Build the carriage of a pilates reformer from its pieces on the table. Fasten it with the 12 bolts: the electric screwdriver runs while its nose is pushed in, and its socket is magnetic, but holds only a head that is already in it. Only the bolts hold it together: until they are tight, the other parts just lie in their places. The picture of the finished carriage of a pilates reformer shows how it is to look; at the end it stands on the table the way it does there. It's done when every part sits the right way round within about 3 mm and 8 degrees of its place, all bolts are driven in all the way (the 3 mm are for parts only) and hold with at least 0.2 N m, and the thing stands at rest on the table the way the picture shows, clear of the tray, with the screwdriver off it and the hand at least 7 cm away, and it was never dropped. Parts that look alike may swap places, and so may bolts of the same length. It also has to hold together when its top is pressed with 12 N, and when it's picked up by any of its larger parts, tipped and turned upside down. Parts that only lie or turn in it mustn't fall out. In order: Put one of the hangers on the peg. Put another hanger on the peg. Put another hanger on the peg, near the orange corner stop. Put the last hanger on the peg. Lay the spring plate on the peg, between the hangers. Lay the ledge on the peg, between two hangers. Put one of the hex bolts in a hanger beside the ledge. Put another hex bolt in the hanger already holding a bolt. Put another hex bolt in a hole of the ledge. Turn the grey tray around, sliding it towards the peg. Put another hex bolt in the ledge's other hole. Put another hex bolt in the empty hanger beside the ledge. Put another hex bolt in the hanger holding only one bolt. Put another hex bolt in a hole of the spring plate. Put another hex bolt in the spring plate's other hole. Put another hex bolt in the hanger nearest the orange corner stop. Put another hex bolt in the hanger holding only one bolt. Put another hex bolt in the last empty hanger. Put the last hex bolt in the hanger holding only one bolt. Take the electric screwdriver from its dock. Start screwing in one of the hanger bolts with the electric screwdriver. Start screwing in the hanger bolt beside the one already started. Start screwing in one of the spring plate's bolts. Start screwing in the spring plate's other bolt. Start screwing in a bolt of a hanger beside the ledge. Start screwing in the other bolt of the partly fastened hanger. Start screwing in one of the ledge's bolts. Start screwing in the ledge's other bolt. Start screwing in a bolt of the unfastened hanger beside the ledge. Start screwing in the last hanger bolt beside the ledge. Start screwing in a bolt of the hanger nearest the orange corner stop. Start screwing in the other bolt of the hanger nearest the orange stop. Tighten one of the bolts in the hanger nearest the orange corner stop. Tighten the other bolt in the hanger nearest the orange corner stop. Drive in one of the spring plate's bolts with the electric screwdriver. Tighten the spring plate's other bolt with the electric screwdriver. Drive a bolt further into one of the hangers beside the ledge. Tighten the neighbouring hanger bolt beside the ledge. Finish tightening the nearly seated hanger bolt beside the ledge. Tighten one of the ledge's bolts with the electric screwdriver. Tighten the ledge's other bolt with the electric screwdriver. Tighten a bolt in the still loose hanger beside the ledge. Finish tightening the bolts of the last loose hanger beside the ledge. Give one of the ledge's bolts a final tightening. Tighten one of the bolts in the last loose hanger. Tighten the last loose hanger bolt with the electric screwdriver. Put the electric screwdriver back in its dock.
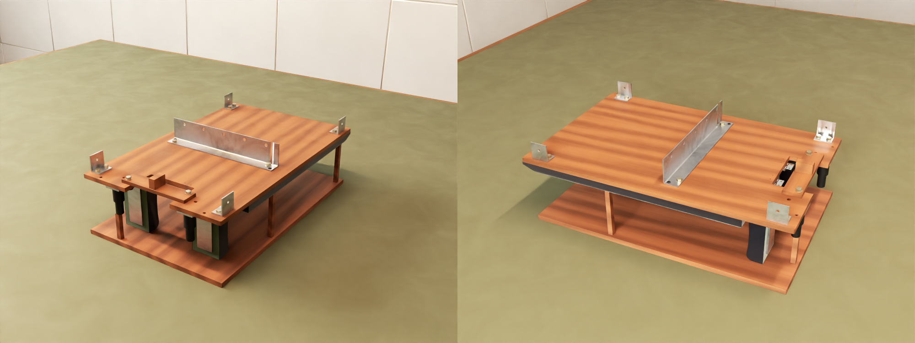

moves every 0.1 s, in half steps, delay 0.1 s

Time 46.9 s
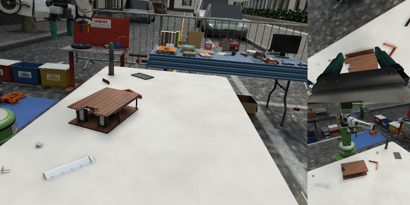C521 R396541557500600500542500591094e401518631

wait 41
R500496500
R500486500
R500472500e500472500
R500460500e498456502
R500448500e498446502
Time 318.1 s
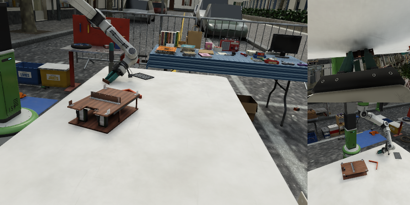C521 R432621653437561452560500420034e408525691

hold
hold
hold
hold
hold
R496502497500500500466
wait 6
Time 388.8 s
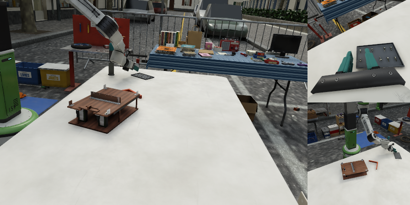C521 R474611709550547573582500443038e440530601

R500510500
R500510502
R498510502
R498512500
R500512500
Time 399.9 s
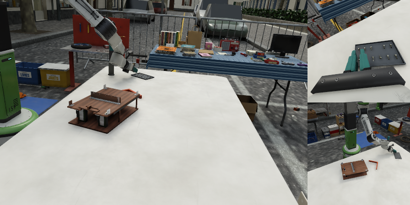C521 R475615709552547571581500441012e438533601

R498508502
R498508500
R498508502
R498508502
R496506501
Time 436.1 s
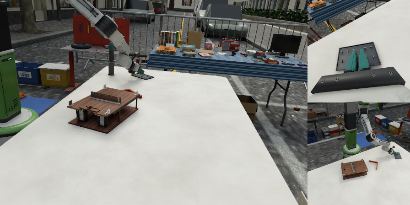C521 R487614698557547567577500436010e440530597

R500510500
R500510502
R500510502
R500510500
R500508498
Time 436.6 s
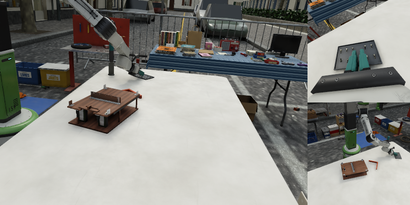C521 R487617698557547568577500436010e438532598

R500506498
R498504500
R498504500
hold
R500504500
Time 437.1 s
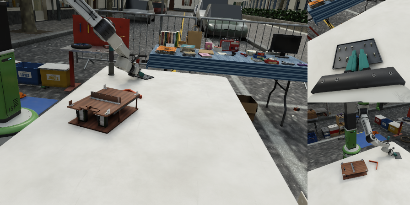C521 R487619698557547568577500436010e437534598

R500504500
R500500500
hold
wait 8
R500498502
R500496502500502500490
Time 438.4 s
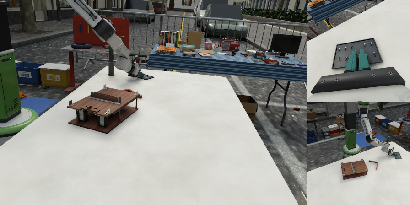C521 R488619698557547568577500436010e437534598

hold
hold
hold
hold
hold
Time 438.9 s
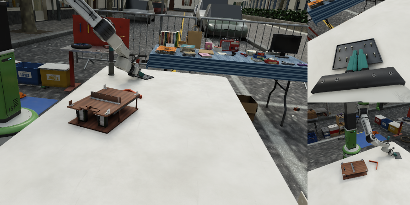C521 R488619698557547567576500435006e437534598

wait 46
R500496500
R498490500
R499480496500498498500
R497468491
R496462475497496493500
R494464454496492489500
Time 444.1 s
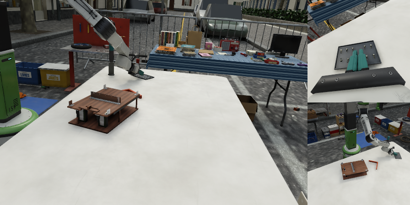C521 R487615697557547568577499436006e438531596

R493470436495488483500
R491478421491484480500
R491484411490482478500e469478422
R490488407488482478500
R488488407486484477500
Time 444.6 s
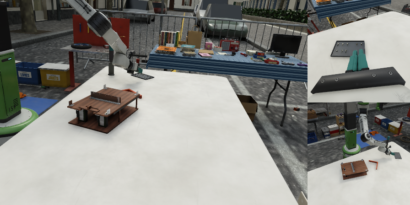C521 R485608679556543571582483446006e434525577

R486488404486484477500
R487488402483482479500
R488490403481482480500
R490488403481484480500
R488490405481484480500
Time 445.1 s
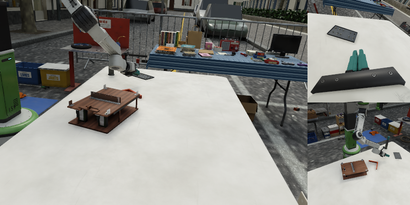C521 R481605653553543573584458464006e420519557

R488490405479484482500
R488490403476484484500
R489490401476484484500
R486490404476484486500
R486492404474486487500
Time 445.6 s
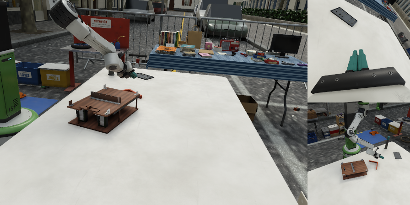C521 R478602626550550571579440487006e399516543

R490492403474486487500
R490488403473486489500
R490482405471486491500
R490482407471486493500
R488484407471486493500
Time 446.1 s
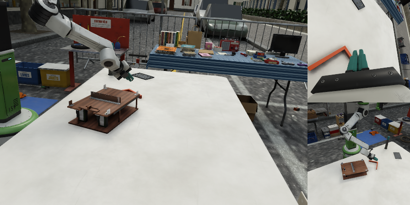C521 R474599600546562563572432514006e383512536

R488488403470488495500e485452481
R488490403470488497500
R488488407472490499500
R487480410472490499500e496442485
R487480409469490501500
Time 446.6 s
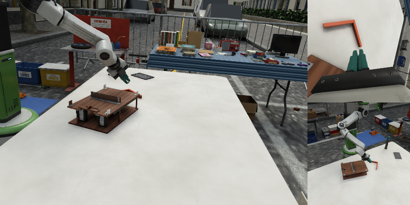C521 R471595574542576550566436540006e378500531

R488486405469490503500
R489496399469492505500
R488502396469492505500e511464498
R487502398468492507500e504476499
R487494402468492509500e496488497
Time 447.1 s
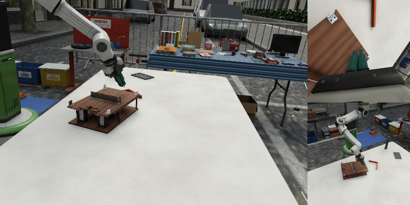C521 R468593550537587532563451560006e379487529

R486486404468494511500
R486474404468494511500e494484499
R488472407469494513500
R487482409471496513500
R489498409471498515500e510512502
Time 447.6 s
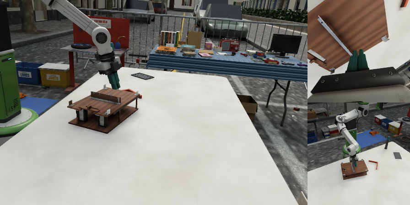C521 R463588521526596505561480576006e379482529

R486512406471498515500
R485520410473500518500e515540507
R487512410475500518500
R489510425479500515500
R493502444484500511500
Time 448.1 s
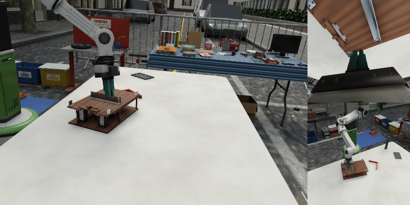C521 R460591497511598481561509579006e384488530

R495500469488500508500e510516504
hold
hold
hold
R500500500
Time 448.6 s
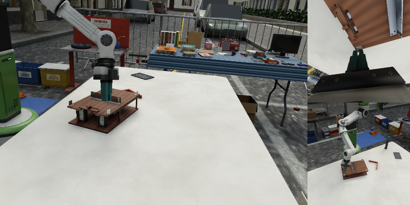C521 R459591489505596472560519578006e386491531

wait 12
R500500500
R500506500
R500510500
R500512500
R500510500
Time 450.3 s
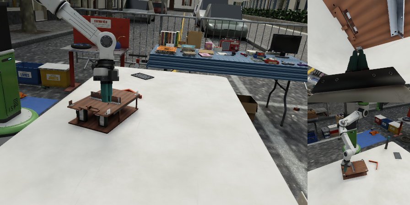C521 R459592488505596472560519578006e387492531

R498510500
R498510500
R498510500
R498508500
R498508500
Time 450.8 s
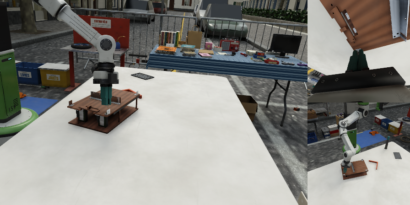C521 R458595488505596472560519578006e387494532

R500510500
R500510500
R500510500e497516504
R498510502
R498510502e493520505
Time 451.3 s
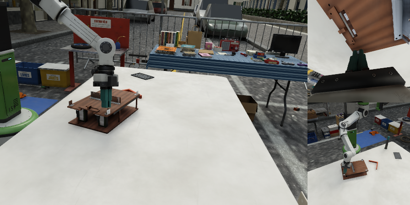C521 R458598488505596473560519578006e387497532

R498510500
R498510500
R500508500
R502504500
R502502500
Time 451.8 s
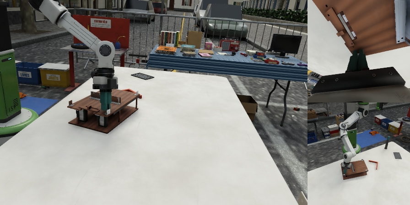C521 R458601488505596472560519578006e387501533

R500502500
R500504500
R500506500
R500498500
hold
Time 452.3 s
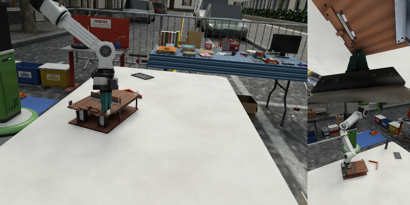C521 R458601488505596472560519578006e387501534

hold
hold
hold
hold
hold
hold
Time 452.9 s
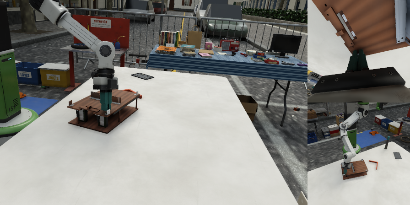C521 R458601488505596472560519578006e387501533

R500500502
R502500502
R504500503
R504502503
hold
R502500502
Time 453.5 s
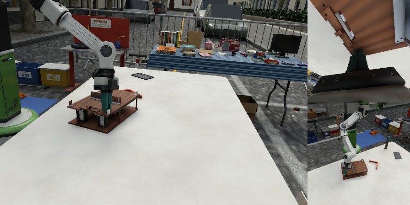C521 R459601489505596472560519578006e387501534

hold
R500498500
R498498498
hold
hold
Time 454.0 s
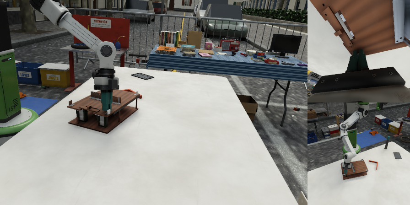C521 R459601489505596472560519578006e387501534

R498500500
hold
hold
hold
hold
